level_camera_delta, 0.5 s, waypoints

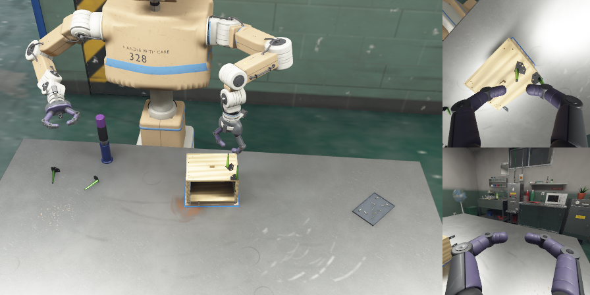R -522 1104 1338, 38 0 -93, -93 1 -38, 26, tips 0 -21 130, 0 21 131. L 60 1189 1329, -3 100 -1, 80 2 -60, 30, tips 0 23 130, 0 -23 131. Base. Camera 1416, 2 66 75, 100 -3 0

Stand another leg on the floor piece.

R501500500500500500499i500499500 L500567501500506497501t500500500i500500500 B500500500
